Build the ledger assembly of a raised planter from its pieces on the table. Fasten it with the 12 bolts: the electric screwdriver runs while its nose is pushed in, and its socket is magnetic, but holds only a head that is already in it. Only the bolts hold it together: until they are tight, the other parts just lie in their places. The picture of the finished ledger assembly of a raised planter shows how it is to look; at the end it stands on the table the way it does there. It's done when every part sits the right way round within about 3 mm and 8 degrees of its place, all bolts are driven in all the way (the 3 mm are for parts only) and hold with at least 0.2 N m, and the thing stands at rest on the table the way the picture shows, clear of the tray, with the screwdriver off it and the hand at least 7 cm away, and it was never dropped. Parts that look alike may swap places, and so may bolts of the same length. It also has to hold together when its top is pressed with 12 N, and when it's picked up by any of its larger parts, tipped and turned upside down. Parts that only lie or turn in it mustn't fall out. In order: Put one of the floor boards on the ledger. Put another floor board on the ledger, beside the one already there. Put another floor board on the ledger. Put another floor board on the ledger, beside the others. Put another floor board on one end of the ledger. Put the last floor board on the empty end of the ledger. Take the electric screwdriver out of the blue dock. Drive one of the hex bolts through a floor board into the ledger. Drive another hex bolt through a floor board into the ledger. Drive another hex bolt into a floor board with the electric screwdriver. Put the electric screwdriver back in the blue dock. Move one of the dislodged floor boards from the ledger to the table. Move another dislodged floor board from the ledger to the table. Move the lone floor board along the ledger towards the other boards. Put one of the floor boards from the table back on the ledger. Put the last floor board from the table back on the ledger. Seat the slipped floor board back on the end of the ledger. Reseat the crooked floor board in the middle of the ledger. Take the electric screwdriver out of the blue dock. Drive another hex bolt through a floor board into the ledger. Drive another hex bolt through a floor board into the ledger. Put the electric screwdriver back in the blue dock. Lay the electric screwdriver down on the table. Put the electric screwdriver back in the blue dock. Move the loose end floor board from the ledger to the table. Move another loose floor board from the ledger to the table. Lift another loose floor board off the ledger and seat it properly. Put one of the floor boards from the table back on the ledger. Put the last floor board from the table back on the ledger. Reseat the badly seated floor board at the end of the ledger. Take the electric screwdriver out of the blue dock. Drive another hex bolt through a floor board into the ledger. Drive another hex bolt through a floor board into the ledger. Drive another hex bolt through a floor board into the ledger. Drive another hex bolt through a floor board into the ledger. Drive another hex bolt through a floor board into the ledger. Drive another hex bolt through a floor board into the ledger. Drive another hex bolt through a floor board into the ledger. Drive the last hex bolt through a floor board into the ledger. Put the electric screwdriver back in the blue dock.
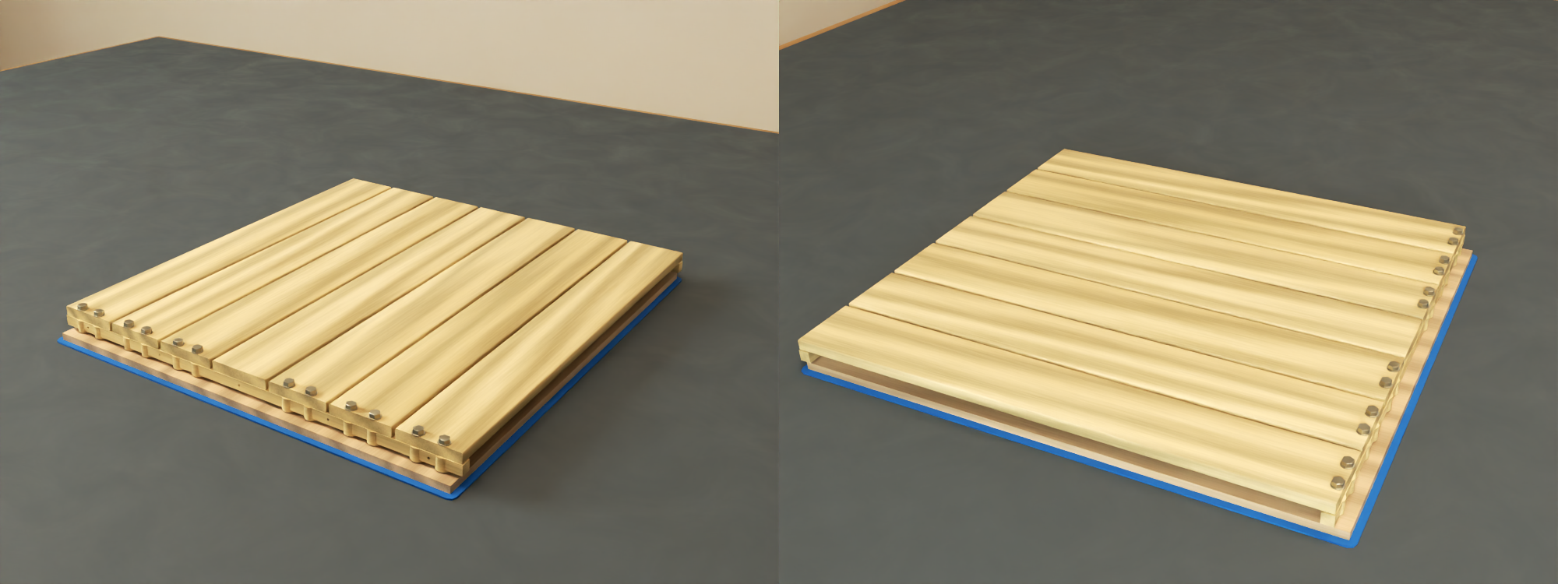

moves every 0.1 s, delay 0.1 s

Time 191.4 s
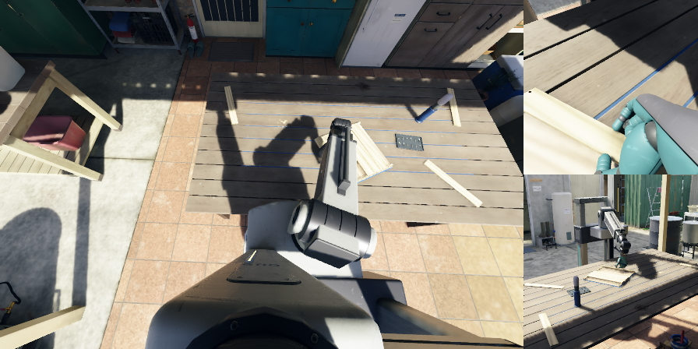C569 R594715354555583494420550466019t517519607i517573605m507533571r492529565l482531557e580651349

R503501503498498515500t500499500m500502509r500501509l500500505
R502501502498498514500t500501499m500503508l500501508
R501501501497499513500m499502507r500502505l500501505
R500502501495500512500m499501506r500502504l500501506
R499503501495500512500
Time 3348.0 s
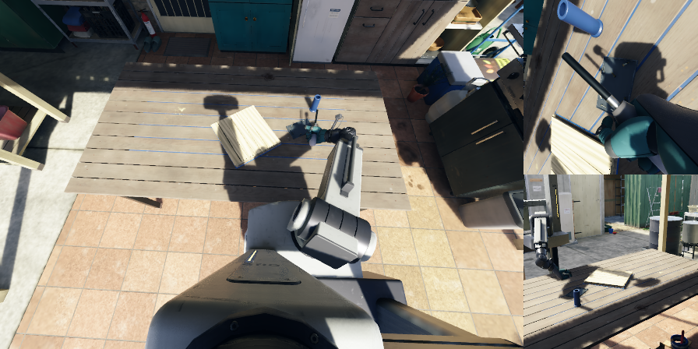C569 R554696386403513520521585548000t535565602i518532574m505529574r491526568l481527569e586657339

R515513499509488488500
R516512501509488488500
R516509502509488488500
R517508503508489488500l502501478
R519507505508488488500
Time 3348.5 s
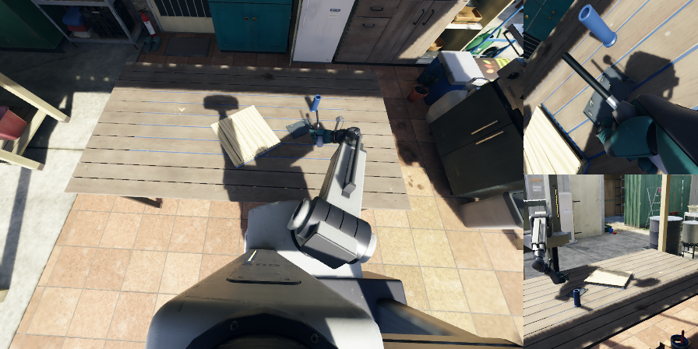C569 R563703384405532502525569567000t535565602i518532574m505529574r491526568l481527569e593659343

R519507506508488488500r500502485
R519506507509488488500
R520505509509487489500
R520504510508487489500l501500478
R519504511508488488500
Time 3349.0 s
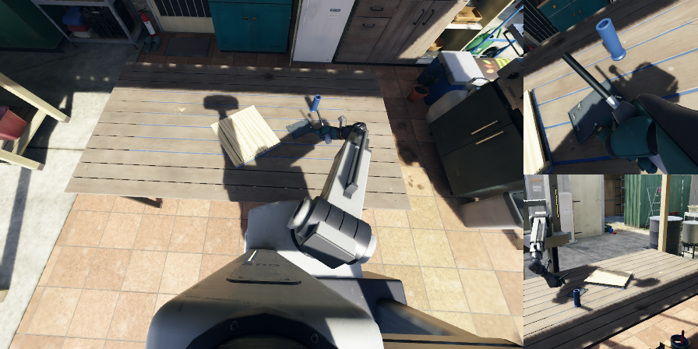C569 R574707388415551488520552583000t535565602i518532574m505529574r492526568l481527569e601659350

R518503511508488488500
R517502512508487489500
R517500514507486489500
R515498515507487489500
R514497514508487489500
